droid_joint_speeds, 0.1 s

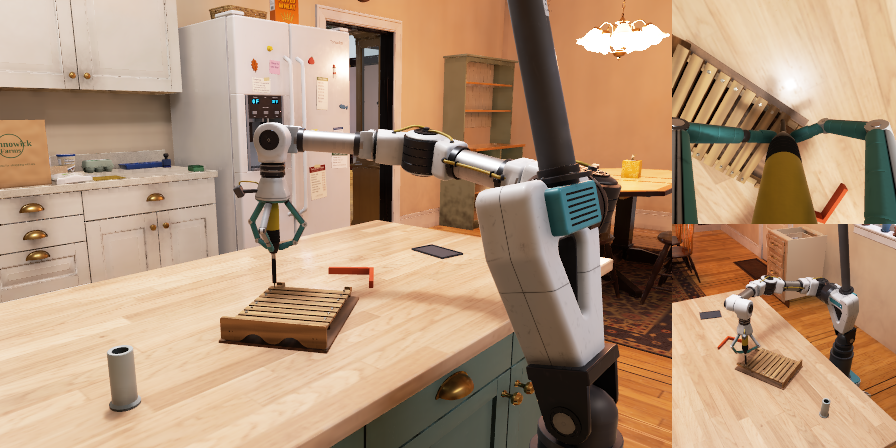R joints 116 9 -96 48 -79 93 -86, 737 19 109, 2 2 -100, 57 -82 0, 19, tips 0 -16 166, 14 8 166, -14 8 165. Torso joints 169. Base. Camera -248 780 446, 70 -69 -20, -71 -71 -1

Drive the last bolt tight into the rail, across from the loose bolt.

[0.00, -0.02, 0.00, -0.04, 0.00, 0.00, -0.03, 0.98, 0.000, 0.000, 0.000, 0.000, 0.000, 0.000, 0.000, 0.000, 0.000, 0.000, 0.000, 0.000, 0.00]
